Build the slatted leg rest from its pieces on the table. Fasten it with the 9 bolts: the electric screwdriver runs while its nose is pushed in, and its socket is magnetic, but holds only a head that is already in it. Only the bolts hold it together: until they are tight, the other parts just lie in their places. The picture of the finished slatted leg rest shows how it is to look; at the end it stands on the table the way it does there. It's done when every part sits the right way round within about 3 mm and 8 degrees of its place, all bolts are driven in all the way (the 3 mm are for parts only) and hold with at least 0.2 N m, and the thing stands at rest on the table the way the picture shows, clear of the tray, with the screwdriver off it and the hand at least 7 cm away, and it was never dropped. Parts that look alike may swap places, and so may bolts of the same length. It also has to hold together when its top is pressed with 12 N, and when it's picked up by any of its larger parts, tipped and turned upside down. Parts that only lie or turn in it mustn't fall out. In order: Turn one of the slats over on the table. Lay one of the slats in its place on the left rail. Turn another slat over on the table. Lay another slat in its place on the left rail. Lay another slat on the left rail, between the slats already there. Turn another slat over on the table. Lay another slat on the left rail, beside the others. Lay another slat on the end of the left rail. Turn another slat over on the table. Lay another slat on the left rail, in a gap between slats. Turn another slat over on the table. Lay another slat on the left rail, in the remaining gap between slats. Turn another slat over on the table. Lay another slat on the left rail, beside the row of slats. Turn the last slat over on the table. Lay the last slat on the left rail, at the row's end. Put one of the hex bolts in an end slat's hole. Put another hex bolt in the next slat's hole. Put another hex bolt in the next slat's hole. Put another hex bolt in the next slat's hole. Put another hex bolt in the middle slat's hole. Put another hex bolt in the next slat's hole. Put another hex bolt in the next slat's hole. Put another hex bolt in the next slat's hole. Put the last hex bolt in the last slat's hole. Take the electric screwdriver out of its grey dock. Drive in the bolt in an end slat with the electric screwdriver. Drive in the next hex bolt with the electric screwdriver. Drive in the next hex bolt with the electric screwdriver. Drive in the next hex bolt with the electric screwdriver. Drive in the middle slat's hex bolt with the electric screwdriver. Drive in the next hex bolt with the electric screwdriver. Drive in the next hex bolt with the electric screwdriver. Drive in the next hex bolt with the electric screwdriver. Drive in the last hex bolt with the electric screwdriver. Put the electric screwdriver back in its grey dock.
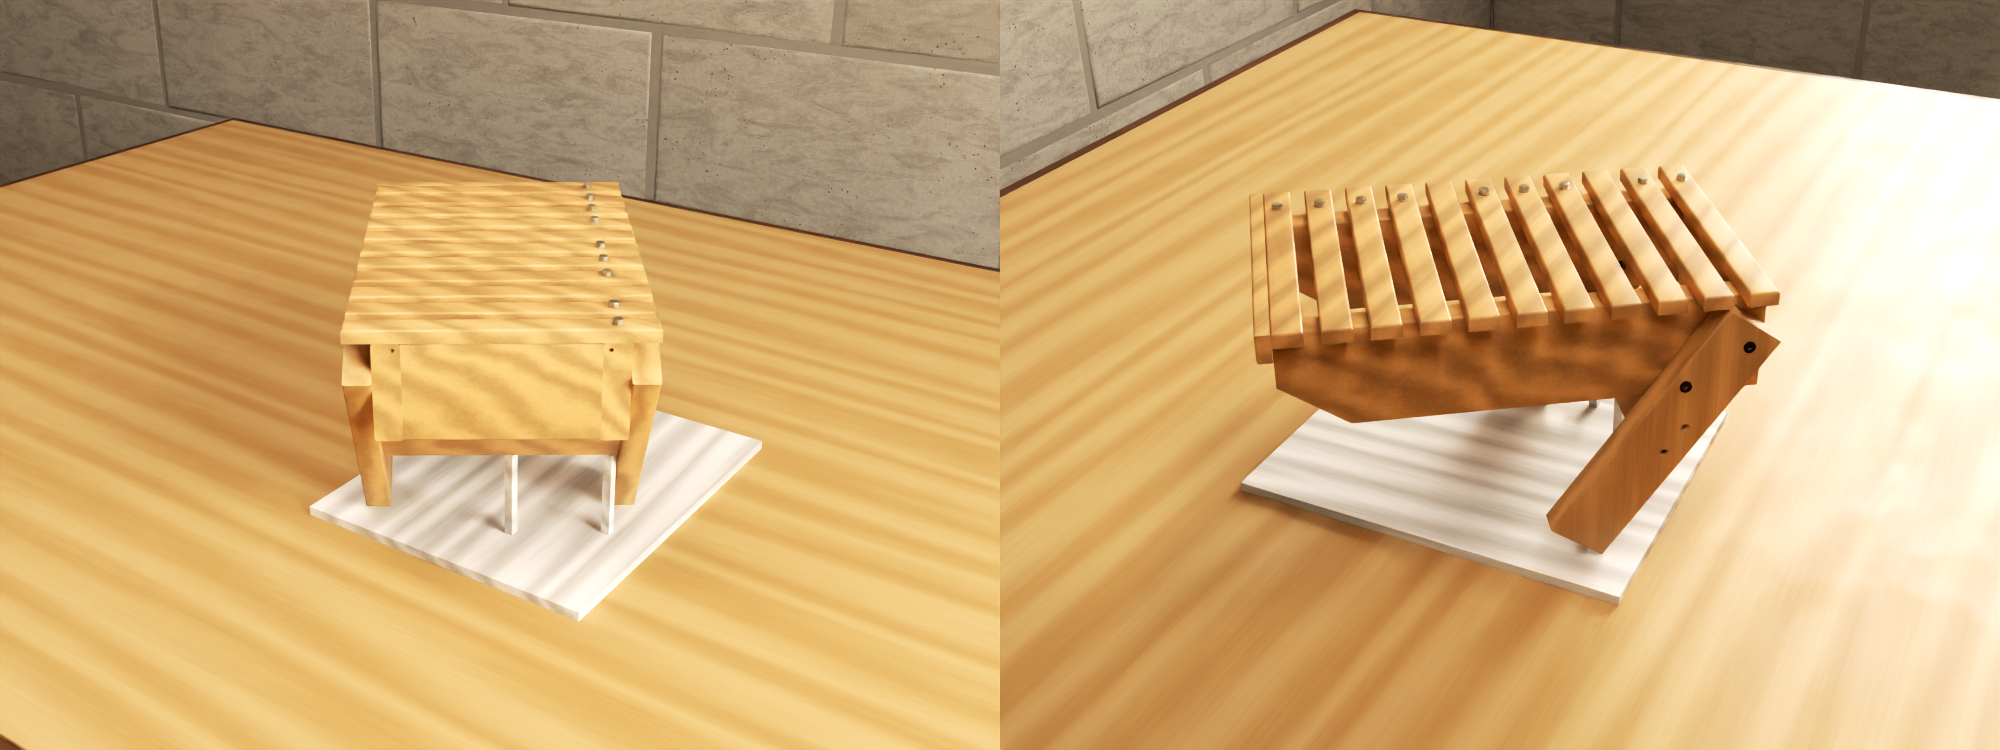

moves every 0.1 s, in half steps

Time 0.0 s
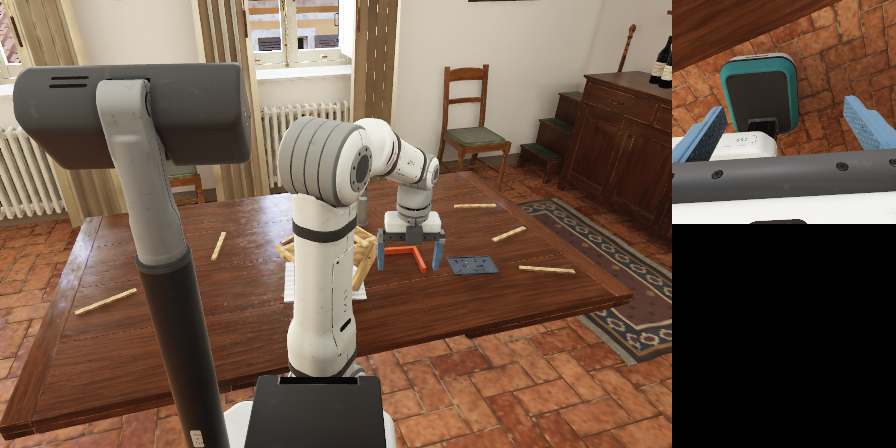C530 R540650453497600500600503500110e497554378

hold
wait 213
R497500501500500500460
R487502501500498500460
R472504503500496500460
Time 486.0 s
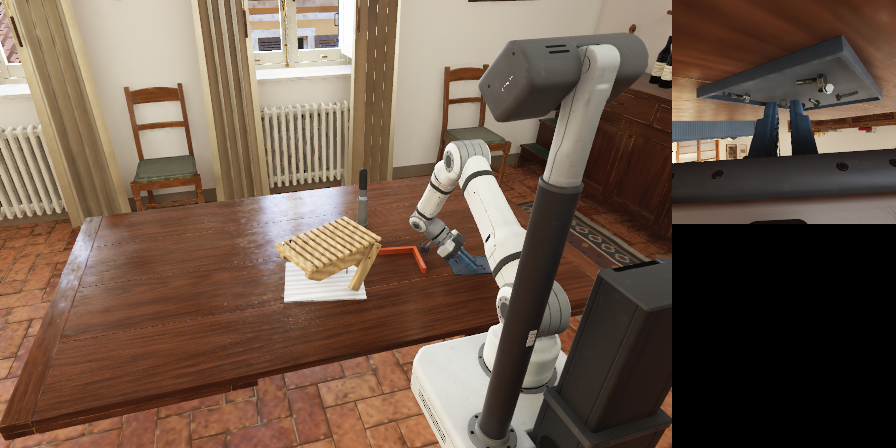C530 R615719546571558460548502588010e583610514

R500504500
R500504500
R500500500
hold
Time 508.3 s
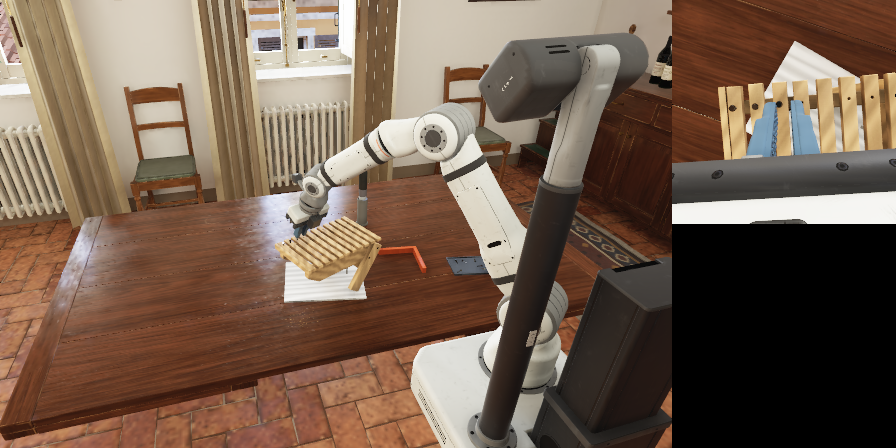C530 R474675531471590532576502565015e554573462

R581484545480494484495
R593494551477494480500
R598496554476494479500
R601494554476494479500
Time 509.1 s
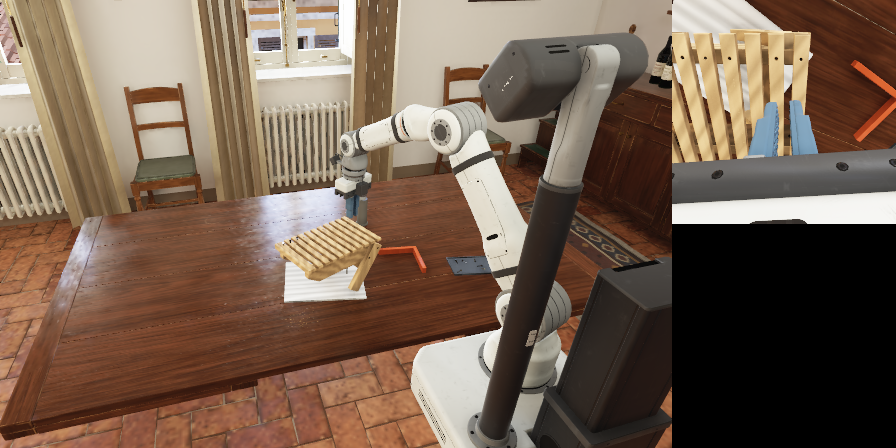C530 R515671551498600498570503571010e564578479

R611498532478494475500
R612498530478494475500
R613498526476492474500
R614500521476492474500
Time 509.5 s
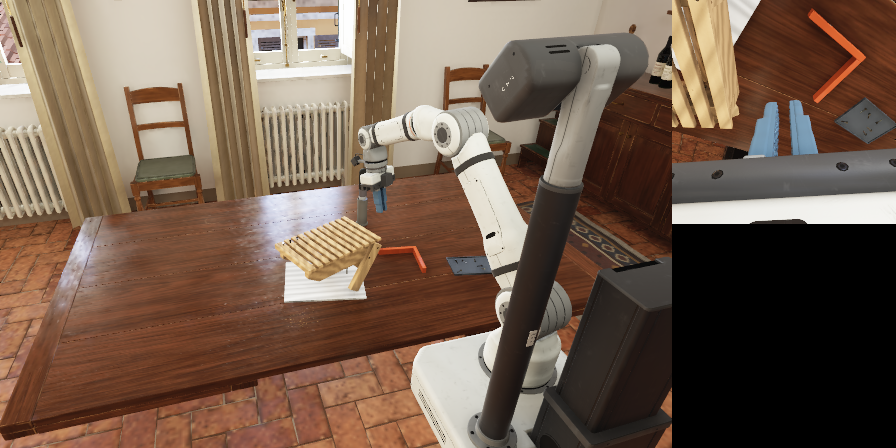C530 R539671557516597481567503574010e569583489

R615508520477494473500
R614516517479494474500
R610528512479492474500
R606538507479492474500
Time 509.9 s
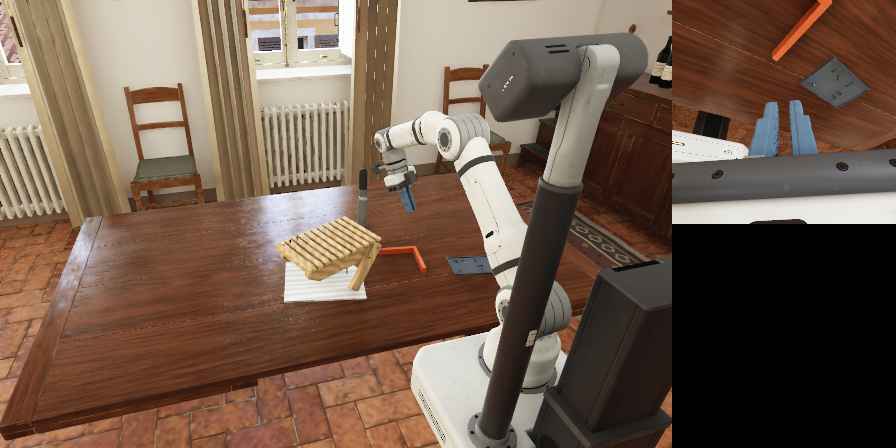C530 R563674561534588467564504577010e573589497

R600550502482494473500
R595562499485494475500
R587572496484494477500
R581578494485494480500
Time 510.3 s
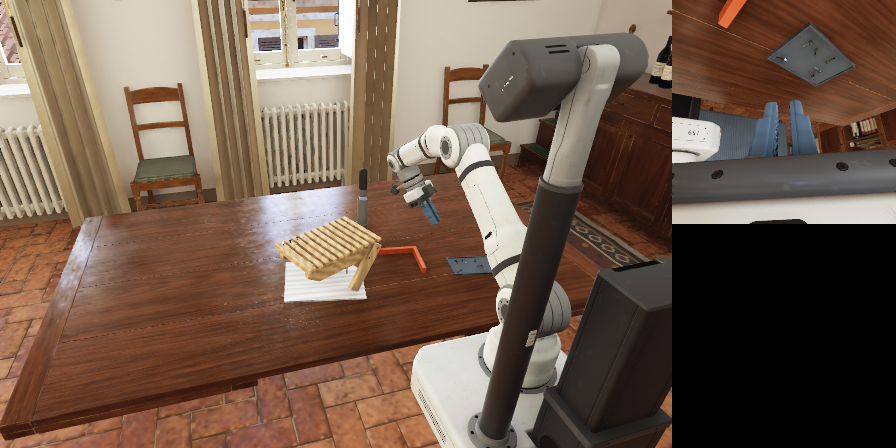C530 R584687560550576458561503579010e577598505

R577580494486494481500
R577576489487494479500
R576574491487494479500
R569572494488494482500
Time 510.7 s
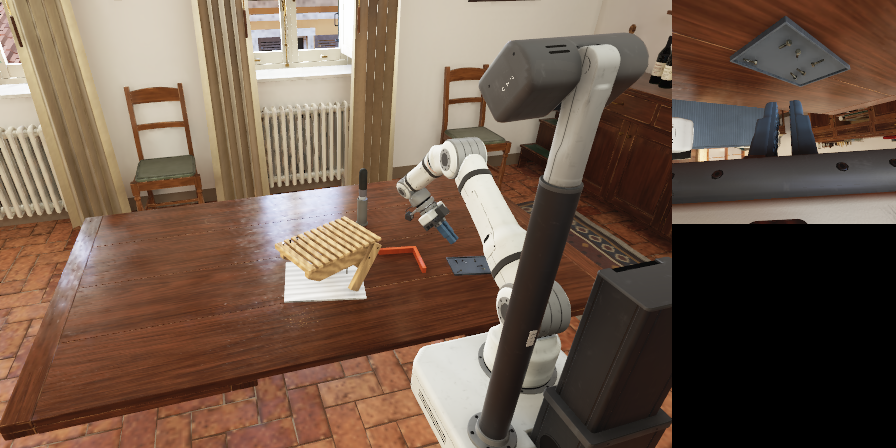C530 R600703559562563453558503581010e580609513

R548562496492496487500
R530550499496498492500
R513536499
R504524501
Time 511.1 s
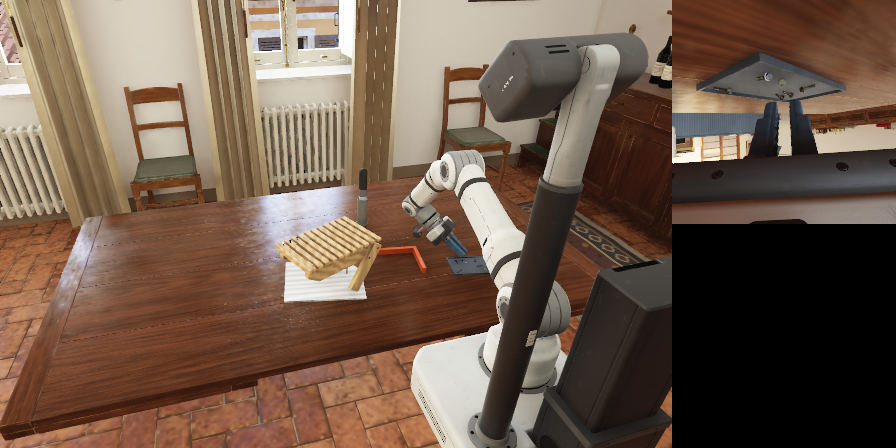C530 R608714558566557452557503582010e582618518

R500510500
hold
hold
hold
hold
R500500500
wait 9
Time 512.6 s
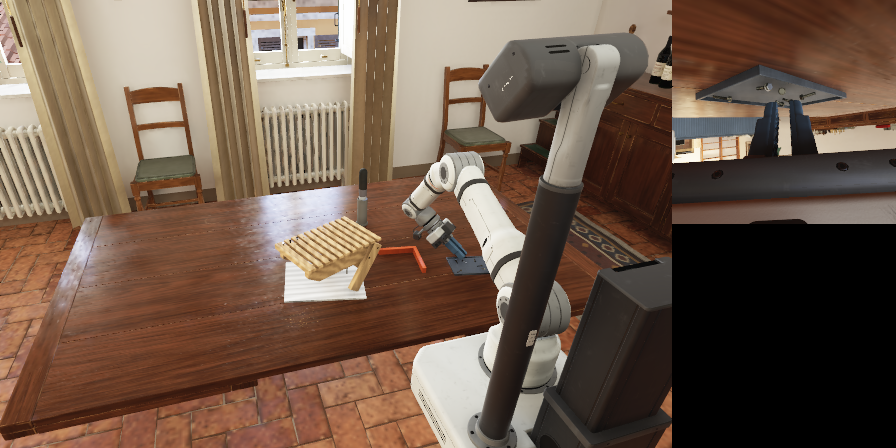C530 R608716558566557452557503582010e582619518

R501504498500508500500
R501508498500514500500
R503510499500512500500
R504508498
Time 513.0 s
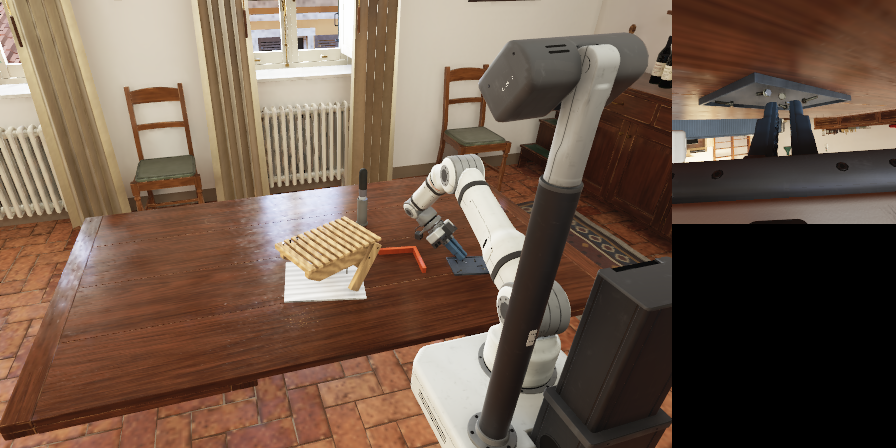C530 R608717558563557447563503578010e583622519

R502508497
R501506498
R500504500
R500504500
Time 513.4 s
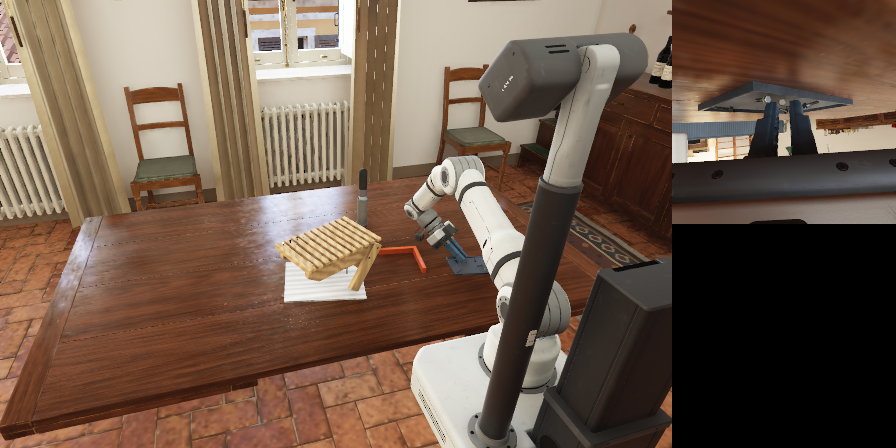C530 R608719558563557447563503578010e583623519

R500504500
R500504500
R500500500
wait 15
R500500500500500500490
hold
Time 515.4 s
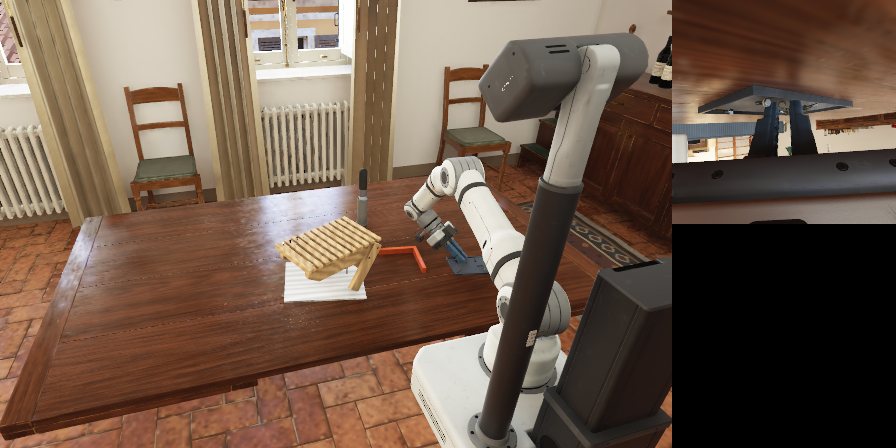C530 R608719558563557447563503578010e583623520

hold
hold
hold
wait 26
R501498498
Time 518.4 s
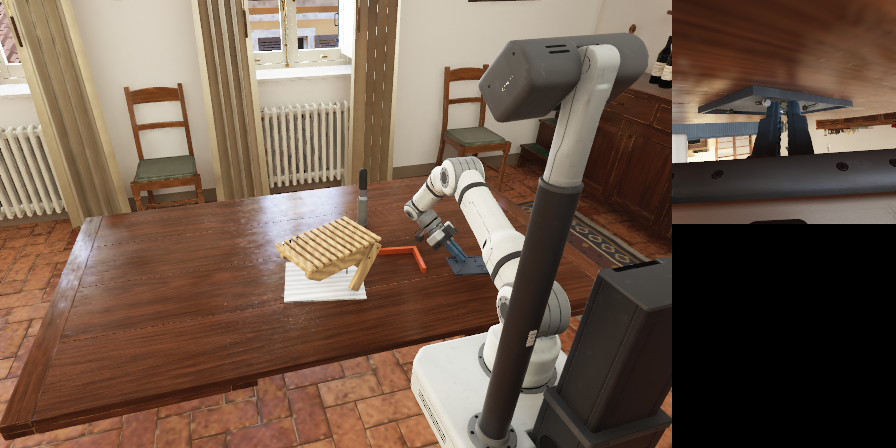C530 R608719558563557447563503578006e583623520

R501488498
R498474499
R486452503502502504500
R469432506506502509500
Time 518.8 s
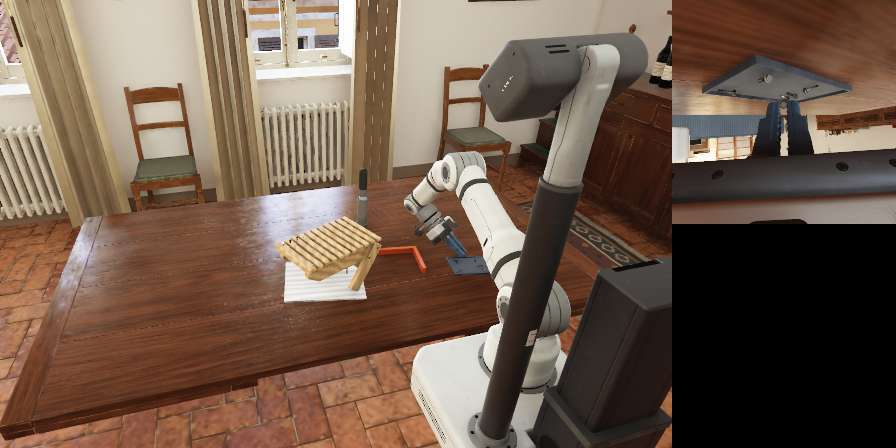C530 R607712559561559448563503577006e583619518

R449420507511502512500
R435418504512504515500
R426418503513504516500
R427416501515504517500
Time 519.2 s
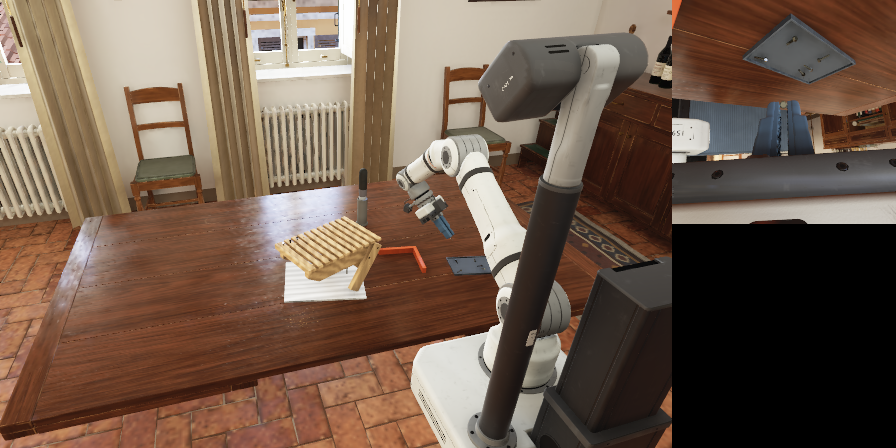C530 R593695560553570453564502576006e580605511

R427416501515504517500
R423420506514504519500
R419428506515504520500
R413434499517506521500
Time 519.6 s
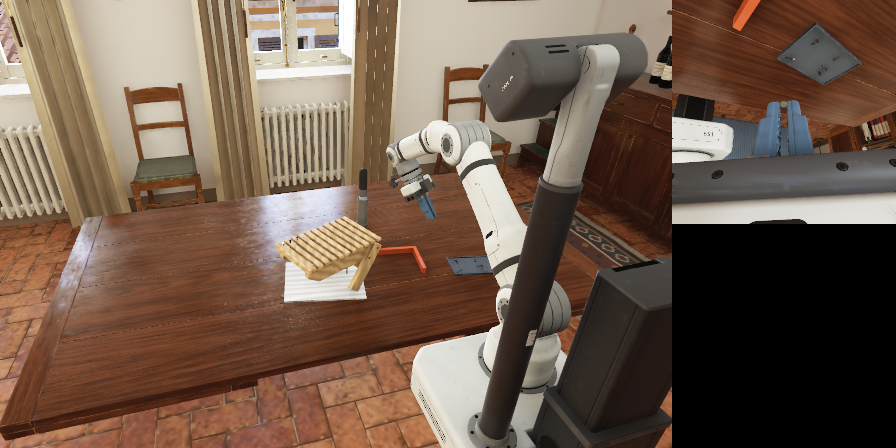C530 R576678560542582460566503575006e577594502

R407440495520506521500
R401450493520504523500
R392464492522504525500
R387478489524506526500
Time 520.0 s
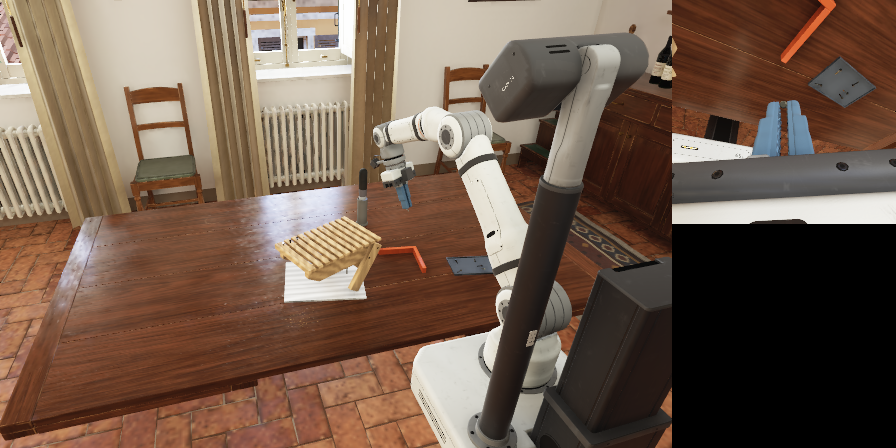C530 R553669559526593473568503573006e573586494

R385490485524506526500
R387496481524506526500
R388498480525506527500
R388500477526506525500
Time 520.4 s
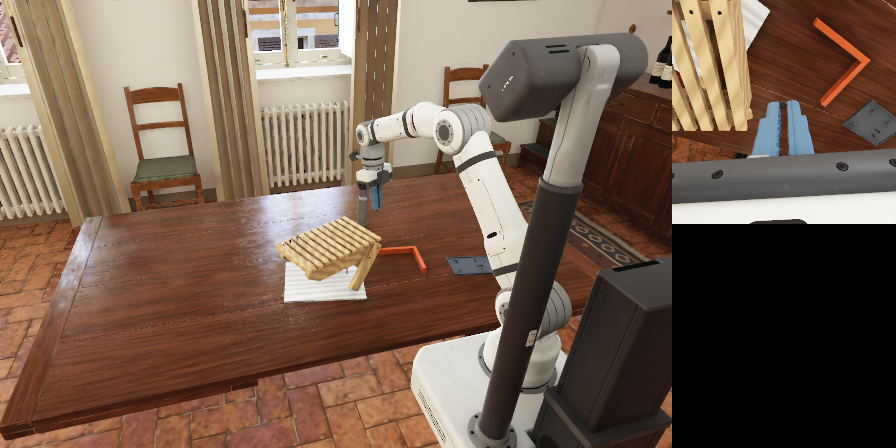C530 R529668555507599489571503570006e568580485

R389502475525506524500
R388504473525506524500
R391508468525504524500
R395508458525504524500
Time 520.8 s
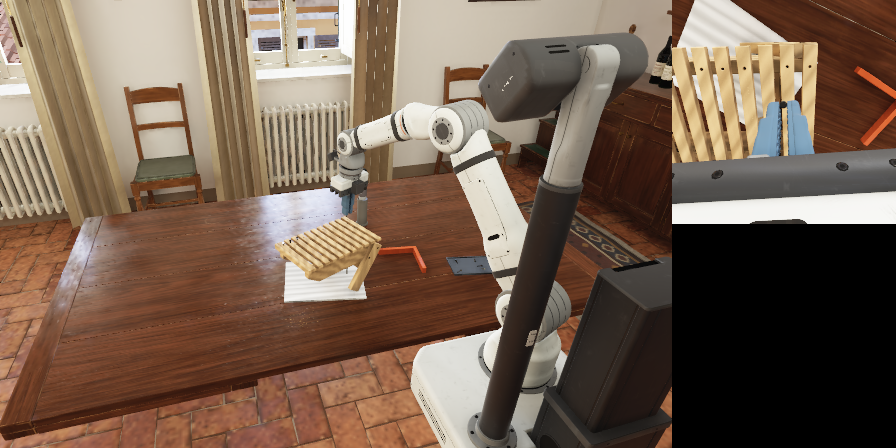C530 R505669549490599507573502568006e564576476

R397508452526506522500
R399506449526506522500
R403504447524504521500
R413502451523504520500
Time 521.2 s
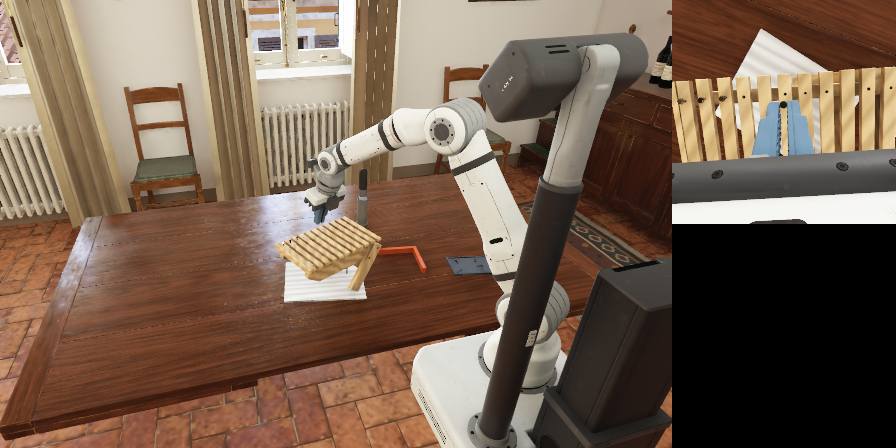C530 R484670538476594526576502565006e559572466

R434514462519504515500
R456530475512502511500
R479534488
R495526497
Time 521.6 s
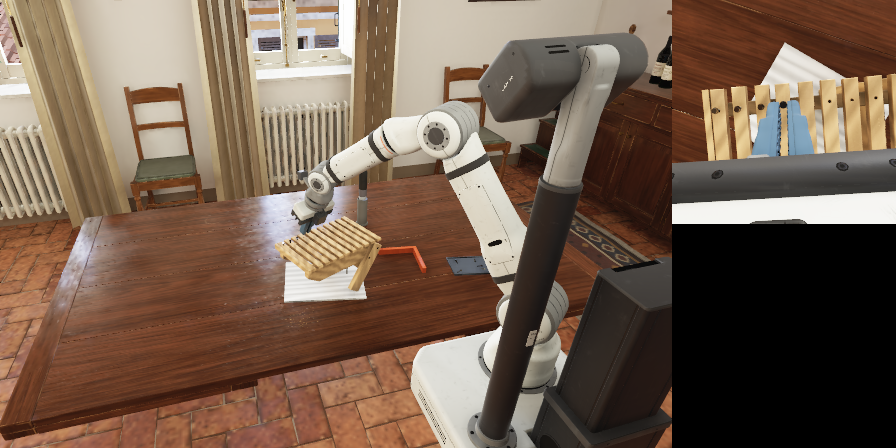C530 R476675534470590533577502564006e555573463

R502512501
hold
hold
hold
hold
R500500500
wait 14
R500502500
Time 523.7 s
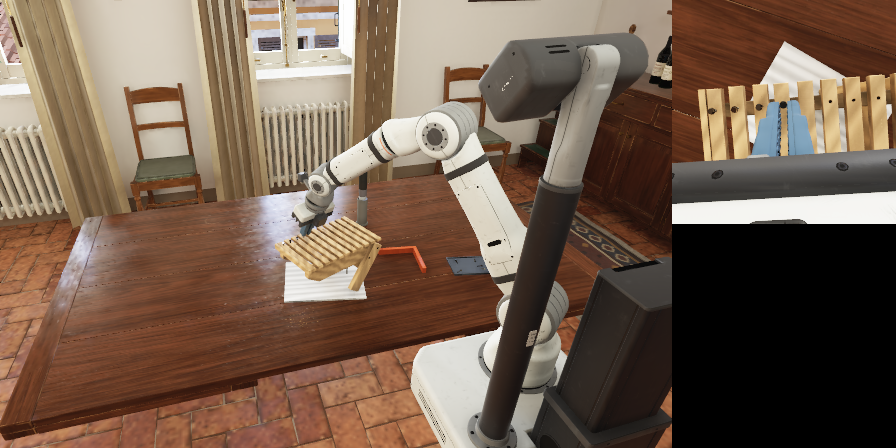C530 R476676534470590533577502564006e555573463

hold
R501502498
R501502498
hold
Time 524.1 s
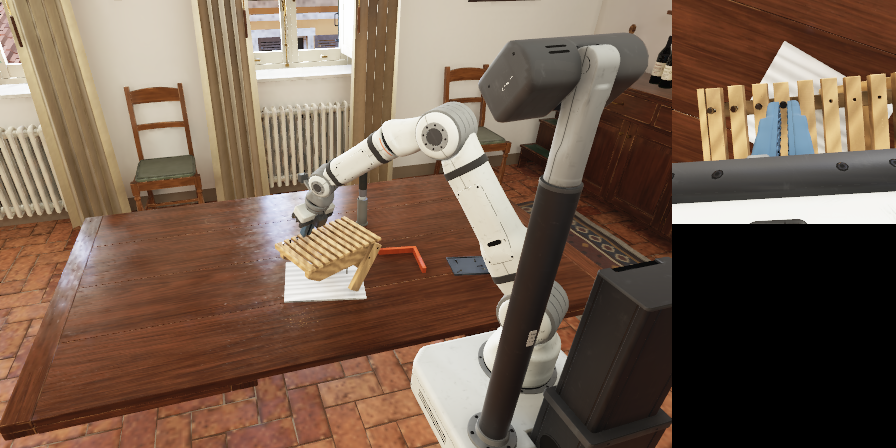C530 R477677534470590533577502564006e554574463

R500502500
R500502500
R498502499
R498502499
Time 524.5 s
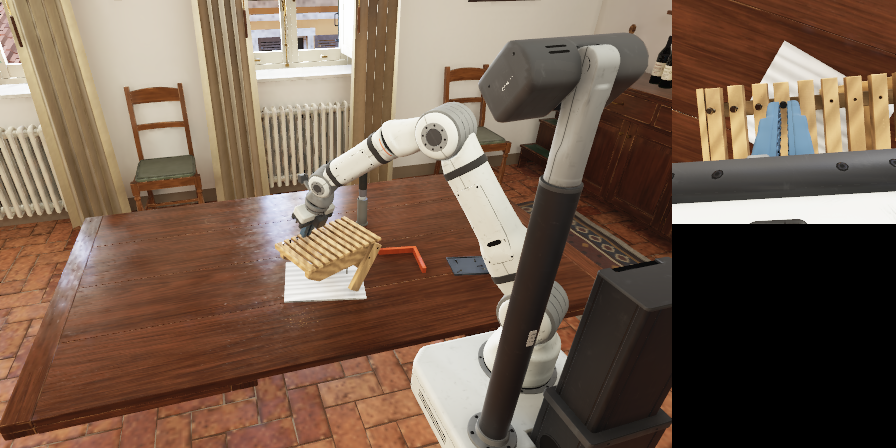C530 R476677534470590533577502564006e554574463

R500502500
R500502500
R500502500
hold
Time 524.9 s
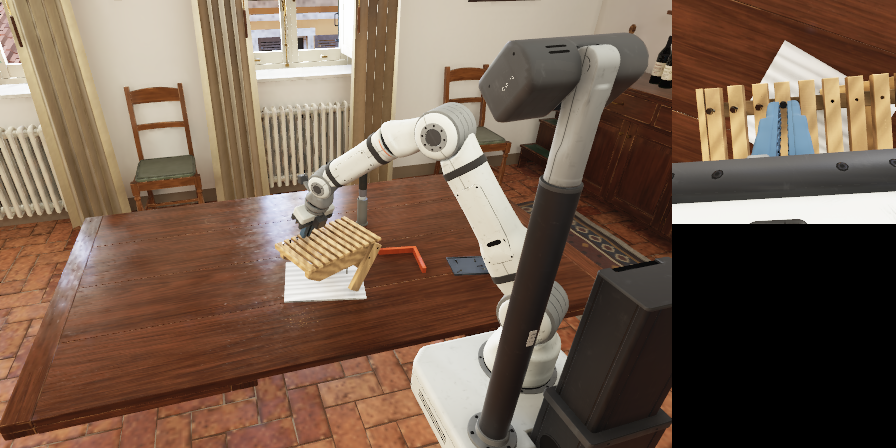C530 R476678534470590533577502564006e554574464

R501502498
hold
R498502499
R498502499
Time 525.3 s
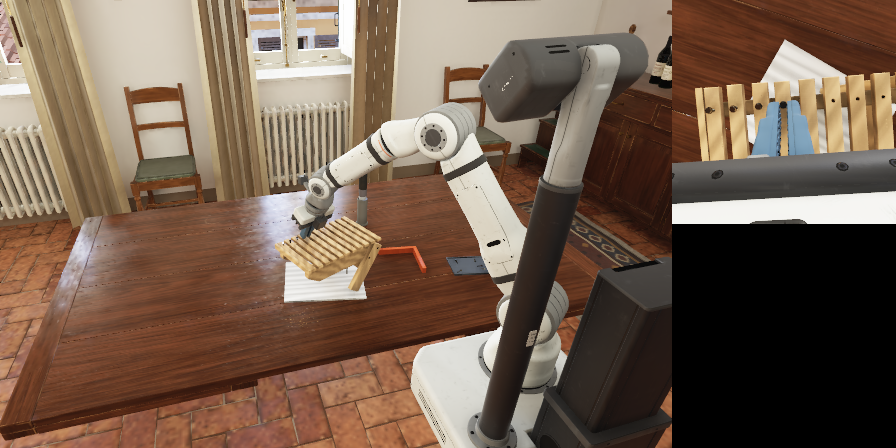C530 R476678534470590533577502564006e554574464

hold
hold
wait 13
R502502501
hold
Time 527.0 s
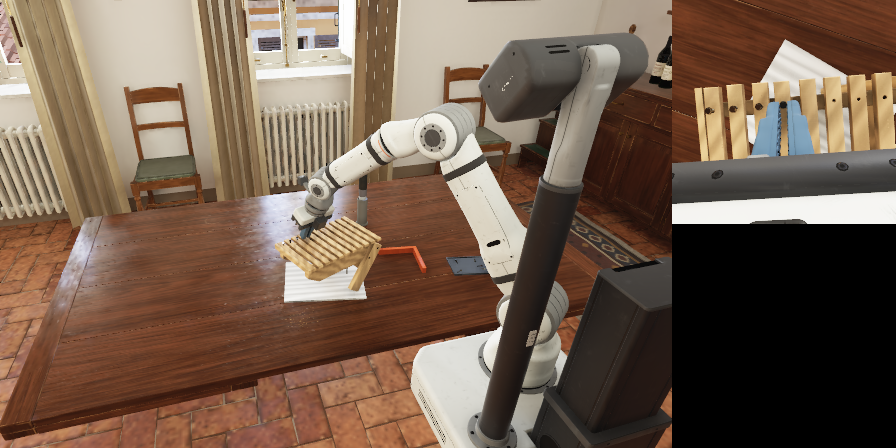C530 R476679534470590533577502564006e554574464

hold
R500502500
hold
R502502501
